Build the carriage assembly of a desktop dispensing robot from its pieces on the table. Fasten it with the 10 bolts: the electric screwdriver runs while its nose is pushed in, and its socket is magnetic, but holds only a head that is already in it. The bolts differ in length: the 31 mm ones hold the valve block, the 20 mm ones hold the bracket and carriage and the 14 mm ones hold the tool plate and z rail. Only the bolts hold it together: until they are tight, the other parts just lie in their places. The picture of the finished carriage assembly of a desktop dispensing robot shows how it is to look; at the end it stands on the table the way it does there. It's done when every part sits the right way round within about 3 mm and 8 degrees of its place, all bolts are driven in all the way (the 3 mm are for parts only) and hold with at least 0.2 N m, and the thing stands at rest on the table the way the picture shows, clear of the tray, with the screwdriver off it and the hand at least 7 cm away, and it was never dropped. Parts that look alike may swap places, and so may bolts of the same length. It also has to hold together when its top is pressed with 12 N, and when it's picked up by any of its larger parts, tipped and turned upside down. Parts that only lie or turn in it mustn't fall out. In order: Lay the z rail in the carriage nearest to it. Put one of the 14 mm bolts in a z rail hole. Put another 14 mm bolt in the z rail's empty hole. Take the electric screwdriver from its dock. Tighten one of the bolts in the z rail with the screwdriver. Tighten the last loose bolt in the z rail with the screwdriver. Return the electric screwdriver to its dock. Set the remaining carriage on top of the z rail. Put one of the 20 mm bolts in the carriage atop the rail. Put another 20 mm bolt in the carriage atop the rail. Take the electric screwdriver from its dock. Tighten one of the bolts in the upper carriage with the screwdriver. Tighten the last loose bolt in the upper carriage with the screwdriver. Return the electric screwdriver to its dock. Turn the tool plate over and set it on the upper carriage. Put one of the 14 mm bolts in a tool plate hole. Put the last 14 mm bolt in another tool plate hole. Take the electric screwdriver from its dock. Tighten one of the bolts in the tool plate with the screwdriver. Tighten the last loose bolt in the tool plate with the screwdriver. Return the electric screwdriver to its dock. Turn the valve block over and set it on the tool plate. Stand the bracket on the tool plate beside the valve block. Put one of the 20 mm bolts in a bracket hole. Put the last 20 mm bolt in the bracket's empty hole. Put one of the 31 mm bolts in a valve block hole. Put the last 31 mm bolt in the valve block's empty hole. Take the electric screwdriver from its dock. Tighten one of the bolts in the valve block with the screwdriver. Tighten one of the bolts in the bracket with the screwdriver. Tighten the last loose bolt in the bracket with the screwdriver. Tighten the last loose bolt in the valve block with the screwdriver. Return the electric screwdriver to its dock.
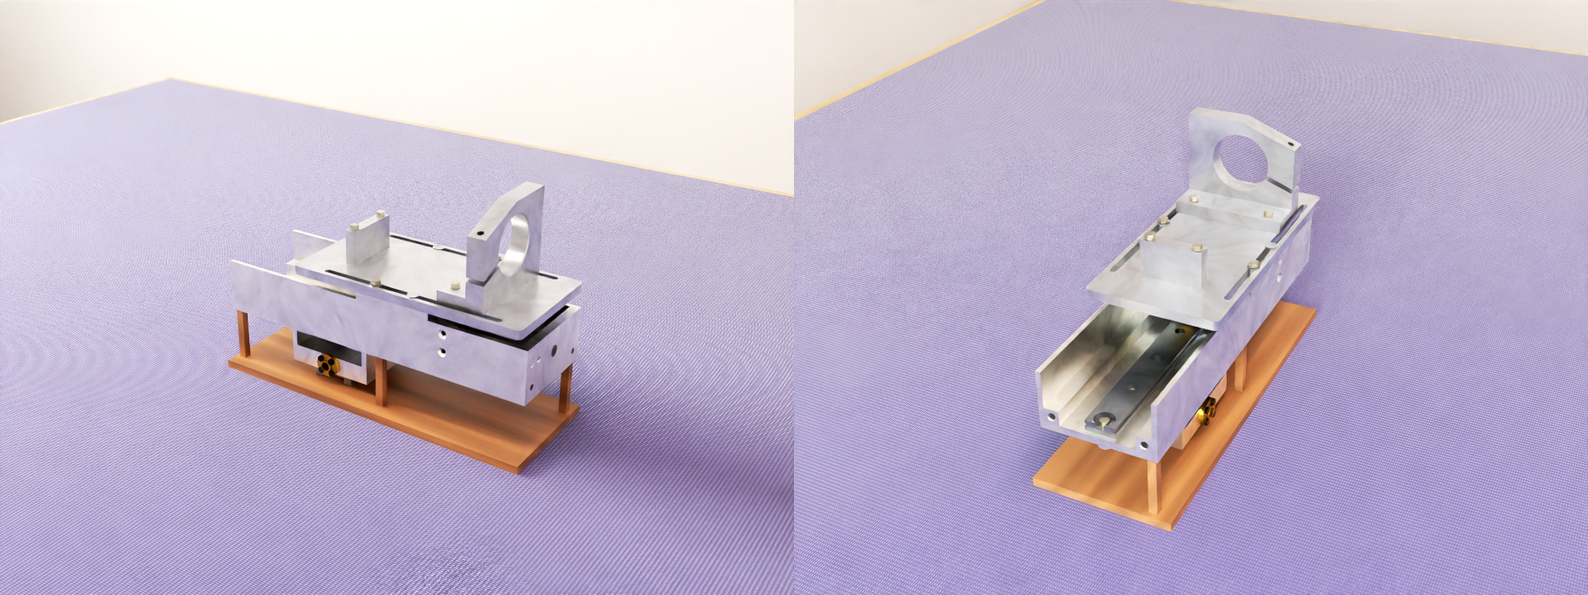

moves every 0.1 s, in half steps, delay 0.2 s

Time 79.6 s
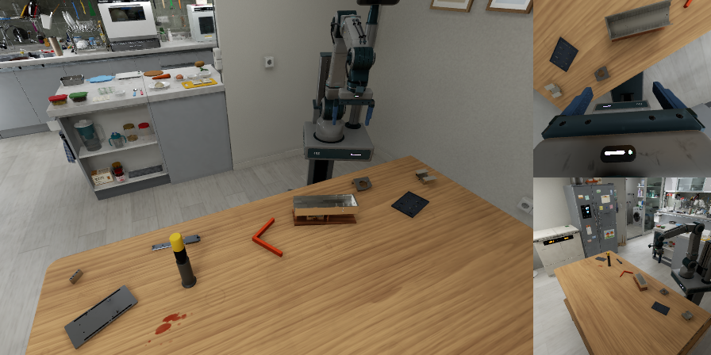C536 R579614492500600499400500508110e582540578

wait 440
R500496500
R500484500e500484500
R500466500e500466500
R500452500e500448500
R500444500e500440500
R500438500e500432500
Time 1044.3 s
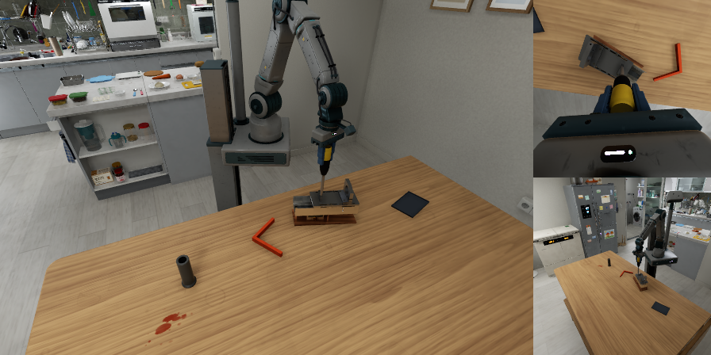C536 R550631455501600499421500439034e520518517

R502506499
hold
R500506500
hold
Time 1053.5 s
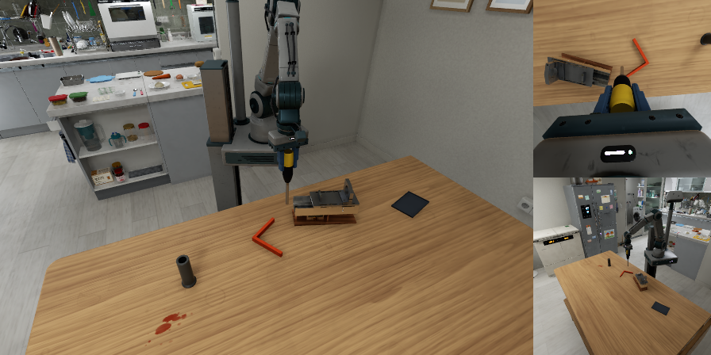C536 R514623432501600499407501464034e514520508

R407498446501526502500
R411500445498526501500
R413498445498528501500
R413496445498528501500
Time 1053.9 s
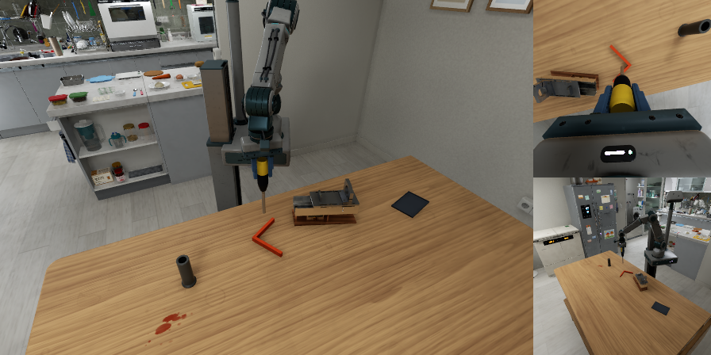C536 R494623421500600500402500481034e513524497

R415498444500526500500
R413500445500526500500
R408500444500526500500
R404500443498524501500
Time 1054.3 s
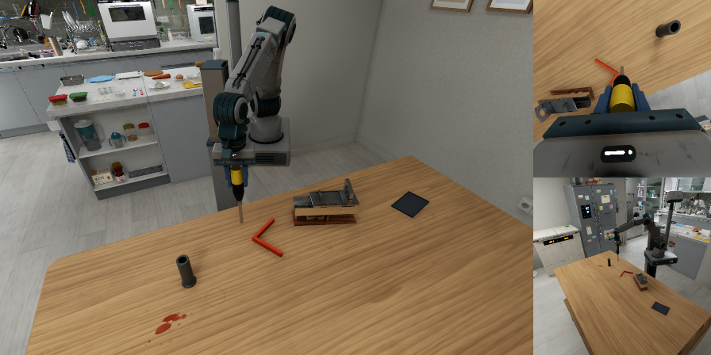C536 R477623409500600499400500500034e508531484

R404500443498522501500
R404500443498522501500
R404502445501520502500
R409508448500518500500
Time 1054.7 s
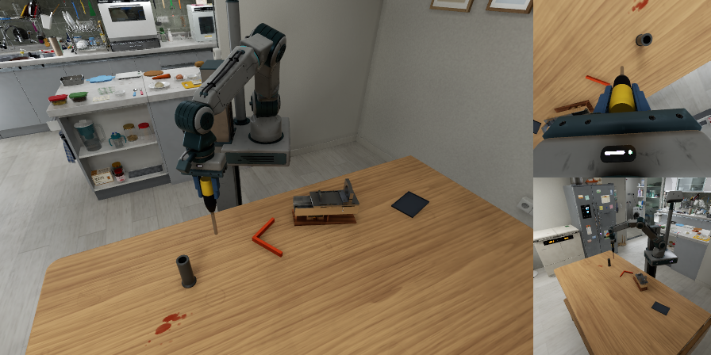C536 R458623398500600499402500518034e500541471

R422516455498514501500
R441522466498510501500
R468526480498508501500
R487522491
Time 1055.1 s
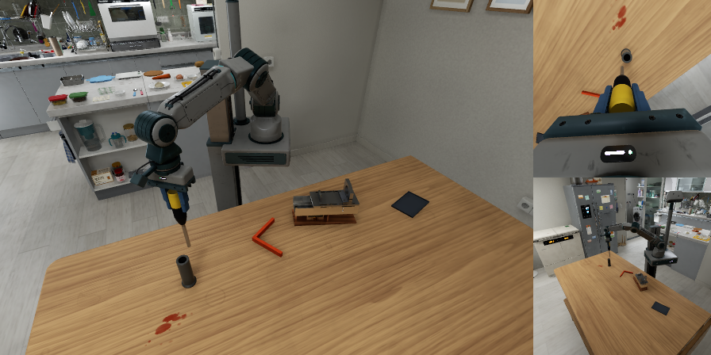C536 R439625387500600500405500530034e486556461

hold
hold
hold
hold
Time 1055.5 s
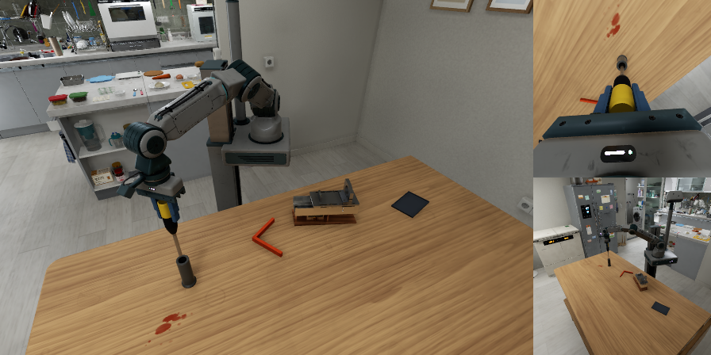C536 R435629384500600499406500533034e482561458

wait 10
R503506503
R503516505
R503524505
R503528503
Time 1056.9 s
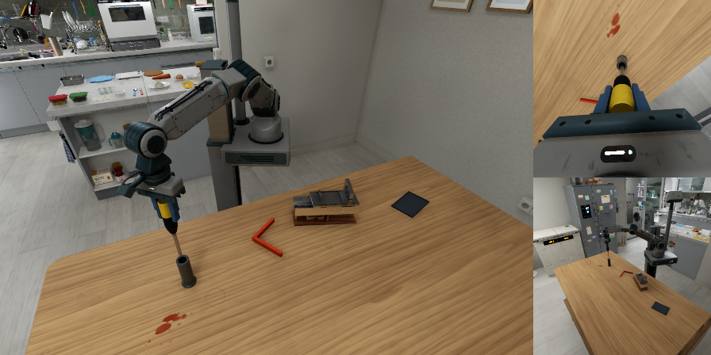C536 R435630385500600499406500533034e482561458

R502534501
R502536499
R500542500
R500550500
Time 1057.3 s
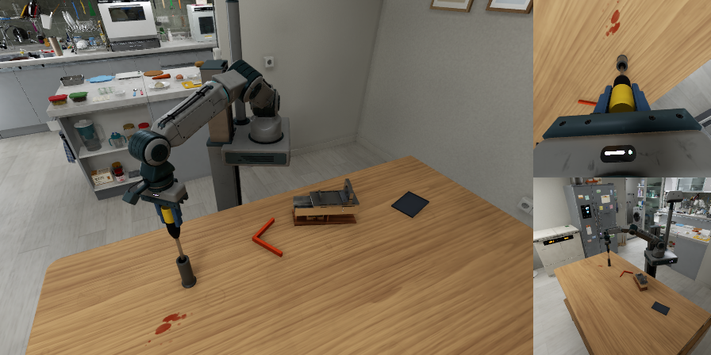C536 R435636385500600499406500533034e483562457

R501556502e507524486
R500552500
R500546500
R498540501
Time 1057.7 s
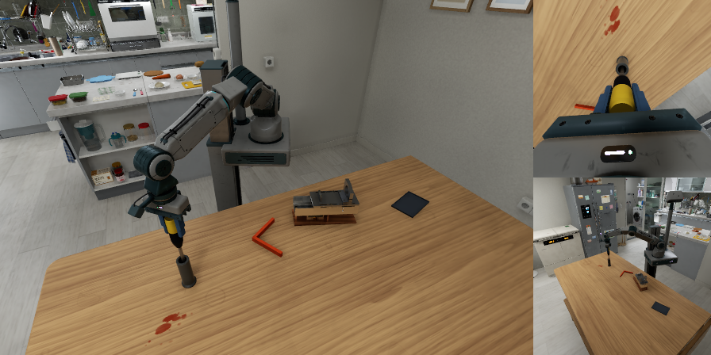C536 R435645385500600499406500533034e483565455

R498532501
R500526500
R500514500
hold
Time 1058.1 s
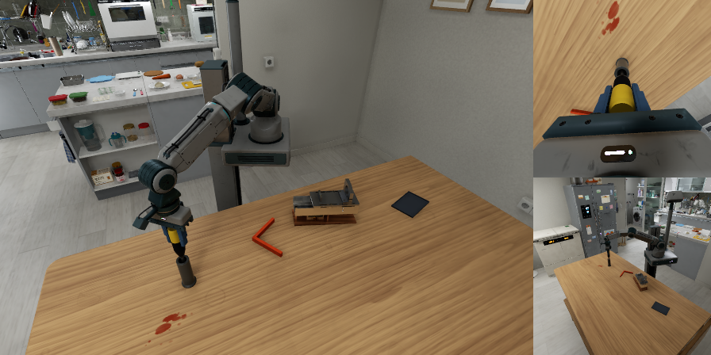C536 R435655385500600499406500533034e483569453

hold
hold
hold
hold
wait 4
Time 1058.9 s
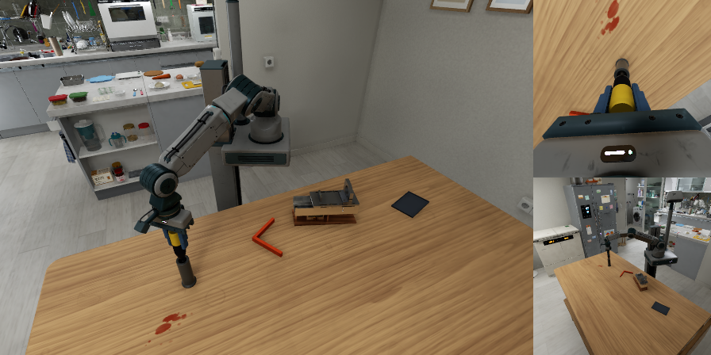C536 R435657385500600499406500533034e483570453

R500500500
R499504498
R501508498
R502510499
R502510499
R500506500
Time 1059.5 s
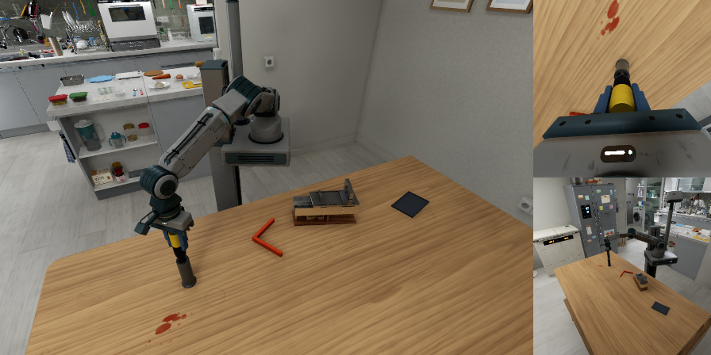C536 R435659384500600499406500533034e483571453

R500504500
R501506502
R501508504
R501506502
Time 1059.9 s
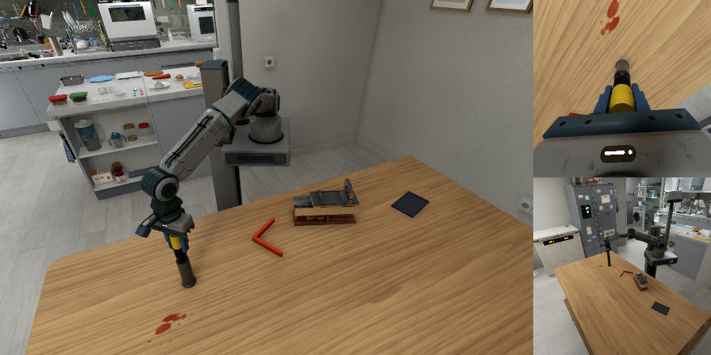C536 R435661384500600499406500533034e483572452

R501504502
hold
hold
hold
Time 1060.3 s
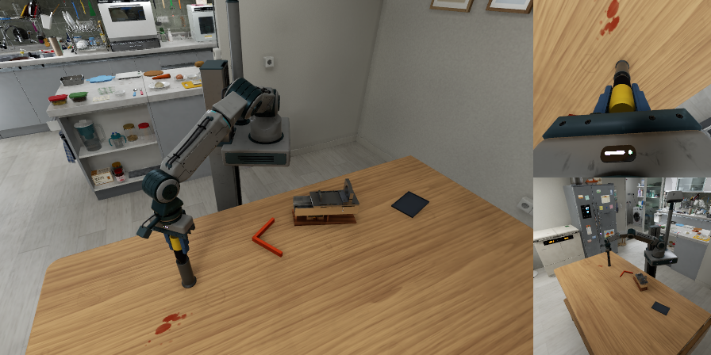C536 R435662384500600498406500533034e483572452

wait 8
R501502504502500499518
hold
hold
hold
R500496500
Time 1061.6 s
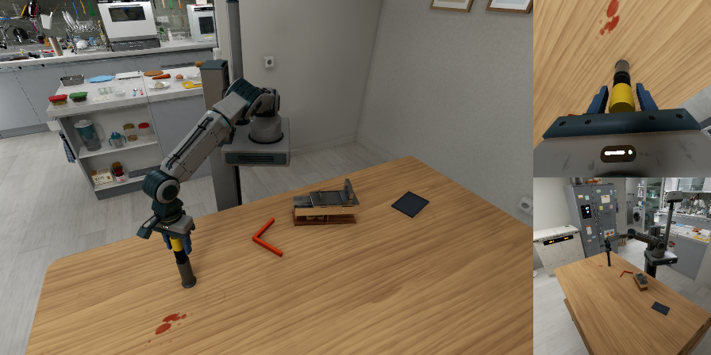C536 R435662385500600498406500533052e483573452

R500486500
R502472501
R502454501
R502440499
R498432499
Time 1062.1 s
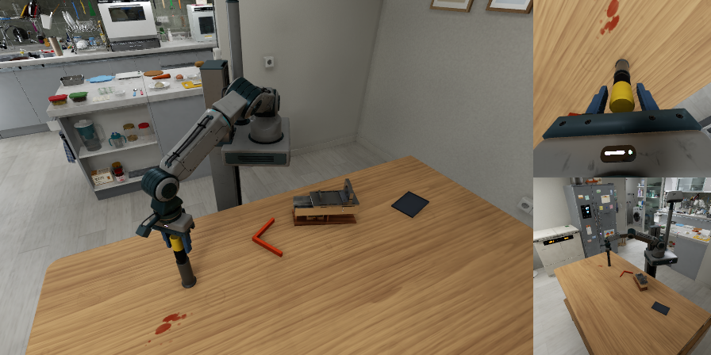C536 R435660385500600499406500533052e483571452

R498436499
R498450501
R498466501
hold
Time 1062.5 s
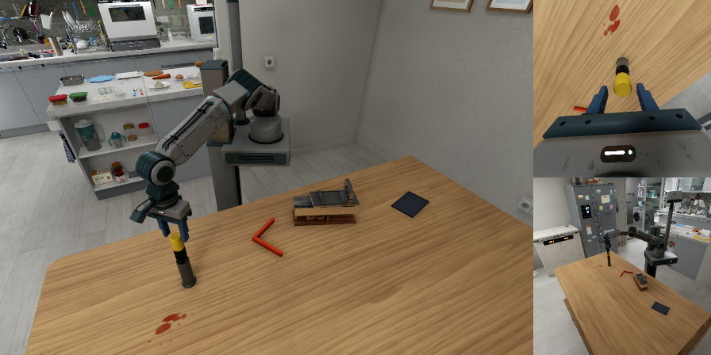C536 R435647384500600499406500533052e483566455

R500496500
R502500499
hold
hold
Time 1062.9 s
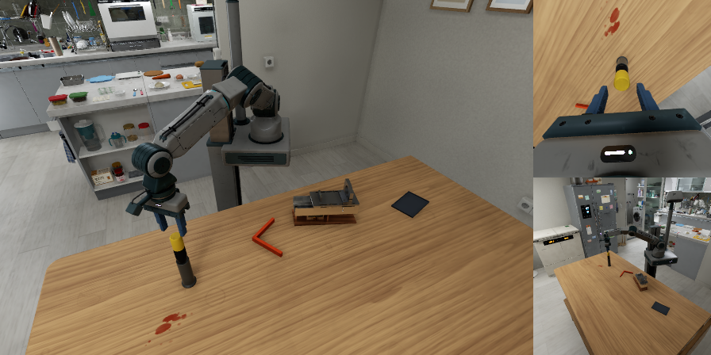C536 R435643385500600499406500533052e483565456

hold
hold
hold
hold
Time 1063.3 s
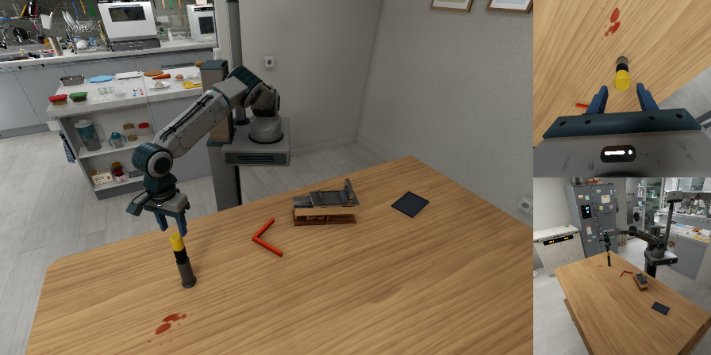C536 R435643384500600499406500533052e483565456

hold
hold
hold
hold
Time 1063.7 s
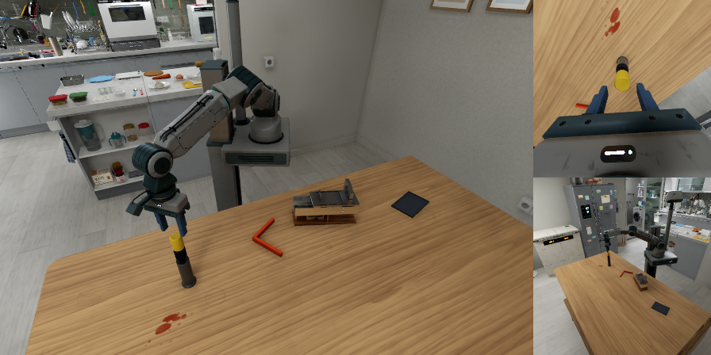C536 R435643384500600499406500533052e483565456

done
